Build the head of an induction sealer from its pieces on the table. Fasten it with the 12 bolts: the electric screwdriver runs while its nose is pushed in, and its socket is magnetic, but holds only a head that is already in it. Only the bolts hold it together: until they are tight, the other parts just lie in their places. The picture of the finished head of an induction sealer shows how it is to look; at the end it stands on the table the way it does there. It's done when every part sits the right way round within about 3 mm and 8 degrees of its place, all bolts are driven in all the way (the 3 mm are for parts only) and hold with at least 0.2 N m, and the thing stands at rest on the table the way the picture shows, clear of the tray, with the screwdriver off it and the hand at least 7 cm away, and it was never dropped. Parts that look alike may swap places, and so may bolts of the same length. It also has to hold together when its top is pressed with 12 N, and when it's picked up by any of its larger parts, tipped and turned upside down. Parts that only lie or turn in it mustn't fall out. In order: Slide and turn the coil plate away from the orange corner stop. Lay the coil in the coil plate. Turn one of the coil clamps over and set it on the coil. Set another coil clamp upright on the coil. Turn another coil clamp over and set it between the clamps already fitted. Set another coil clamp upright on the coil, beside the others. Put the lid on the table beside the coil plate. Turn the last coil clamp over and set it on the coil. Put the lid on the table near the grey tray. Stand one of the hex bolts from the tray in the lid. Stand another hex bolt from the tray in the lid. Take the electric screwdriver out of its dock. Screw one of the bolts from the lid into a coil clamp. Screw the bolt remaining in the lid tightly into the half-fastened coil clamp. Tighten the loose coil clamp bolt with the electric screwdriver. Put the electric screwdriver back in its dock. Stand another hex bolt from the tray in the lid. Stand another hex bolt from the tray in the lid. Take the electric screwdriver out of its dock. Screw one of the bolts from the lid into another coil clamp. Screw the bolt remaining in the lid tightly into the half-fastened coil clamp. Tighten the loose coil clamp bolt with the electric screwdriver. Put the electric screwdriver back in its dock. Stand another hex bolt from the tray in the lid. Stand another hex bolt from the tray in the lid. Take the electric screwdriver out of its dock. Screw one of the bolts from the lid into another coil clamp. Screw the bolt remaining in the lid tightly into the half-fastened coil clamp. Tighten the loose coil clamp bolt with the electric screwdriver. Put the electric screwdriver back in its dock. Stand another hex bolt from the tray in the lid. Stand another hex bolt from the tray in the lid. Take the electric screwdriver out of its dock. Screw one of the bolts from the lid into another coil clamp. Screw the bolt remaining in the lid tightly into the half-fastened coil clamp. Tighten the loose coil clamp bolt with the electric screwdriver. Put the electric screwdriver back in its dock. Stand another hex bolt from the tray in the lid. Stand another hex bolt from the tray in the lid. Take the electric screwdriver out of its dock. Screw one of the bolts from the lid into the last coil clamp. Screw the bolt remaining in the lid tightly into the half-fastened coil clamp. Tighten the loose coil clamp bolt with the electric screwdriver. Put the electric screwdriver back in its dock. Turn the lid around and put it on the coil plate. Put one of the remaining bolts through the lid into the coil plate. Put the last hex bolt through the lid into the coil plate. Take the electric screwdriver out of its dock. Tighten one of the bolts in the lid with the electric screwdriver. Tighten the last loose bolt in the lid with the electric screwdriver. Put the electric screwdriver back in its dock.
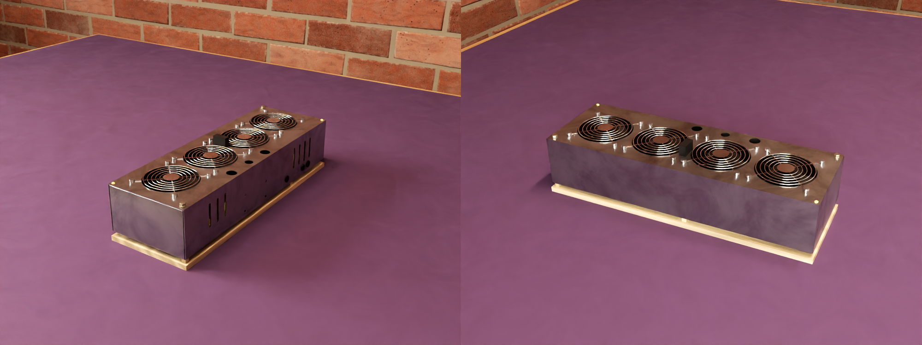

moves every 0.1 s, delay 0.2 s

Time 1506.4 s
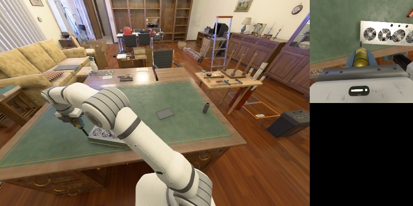C542 R385630343501600497600499501033e469553302

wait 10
R500504498
hold
hold
hold
R500504499
hold
hold
hold
hold
R499504499
hold
hold
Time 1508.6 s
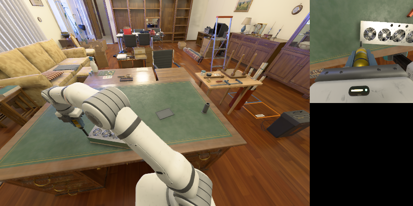C542 R385630343501600497600499501033e469553302

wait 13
R500504498
hold
hold
R500504499
hold
